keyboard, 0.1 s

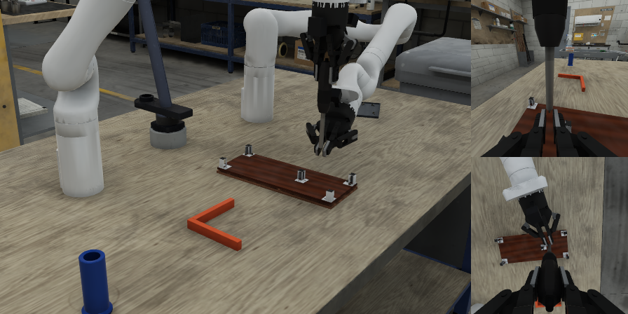R 198 299 1209, 1 100 0, 73 0 -68, 28. L 208 483 1231, -40 27 -88, -91 0 41, 10. Camera 571, 0 38 92, 100 -1 0

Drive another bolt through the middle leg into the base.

R> x28 L> d1 x1
